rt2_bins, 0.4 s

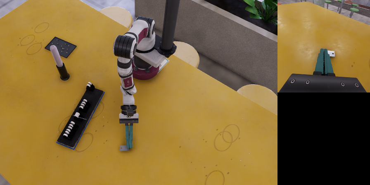R 386 222 785, 64 52 -56, 63 -77 0, 1. Camera 673 495 1875, -41 -32 -85, -62 79 0

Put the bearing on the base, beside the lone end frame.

0 129 151 143 106 103 181 255
